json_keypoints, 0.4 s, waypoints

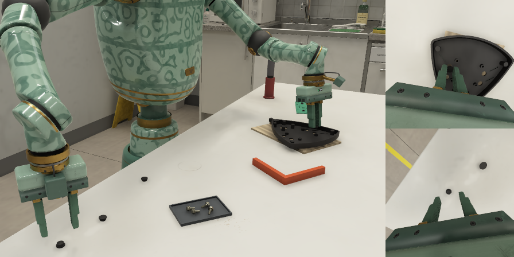R 273 -699 46, 0 1 -100, 54 84 1, 43. L 549 96 45, 15 -9 -99, -50 -86 0, 15. Base. Camera 783 -1113 455, -46 82 -34, 87 49 0
{"right": {"points": [273.6, -700.7, 166.4, 256.3, -726.0, 46.1, 290.5, -672.5, 46.7]}, "left": {"points": [531.0, 106.2, 163.0, 539.9, 80.5, 44.9, 557.5, 110.7, 44.8]}, "base": [0.0, 0.0, 0.000]}

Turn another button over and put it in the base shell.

{"right": {"points": [274.5, -699.8, 149.6, 257.3, -725.4, 29.3, 291.5, -671.9, 29.8]}, "left": {"points": [531.2, 106.2, 163.0, 543.7, 86.8, 44.8, 554.0, 104.5, 44.7]}, "base": [0.1, 0.3, -0.001]}
